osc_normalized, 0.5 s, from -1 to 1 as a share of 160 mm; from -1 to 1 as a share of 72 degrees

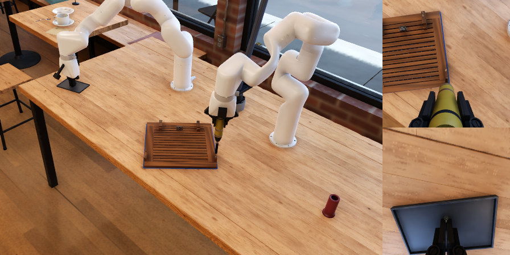R 503 -723 28, -3 -1 -100, 21 -98 0, 2. L 415 209 226, -19 -16 -97, -62 79 -1, 33. Camera 1456 942 1137, -61 -52 -60, -68 73 6

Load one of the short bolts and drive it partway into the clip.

[-0.025, 0.180, 0.348, 0.041, 0.000, 0.098, 1.00, 0.025, -0.324, 0.218, -0.080, -0.005, 0.040, 1.00]
